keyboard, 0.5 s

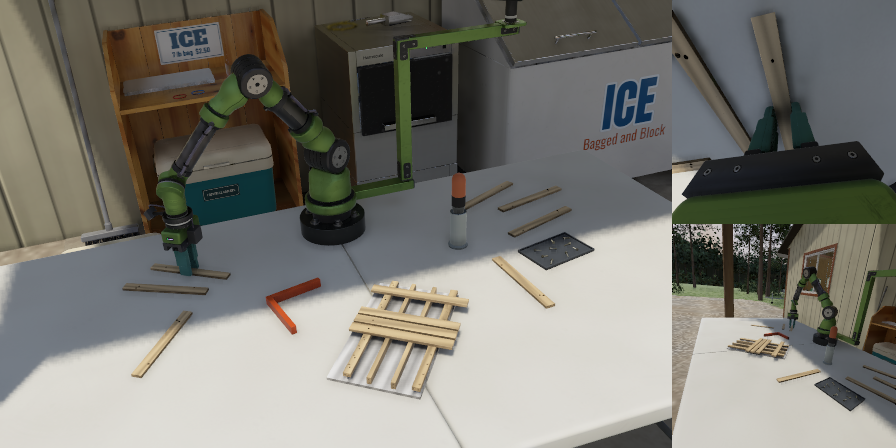R -422 845 1349, 0 100 1, 31 -1 95, 22. Camera 1622, -4 49 87, 100 8 0

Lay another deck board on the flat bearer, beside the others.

> d7 r17 s2 x3
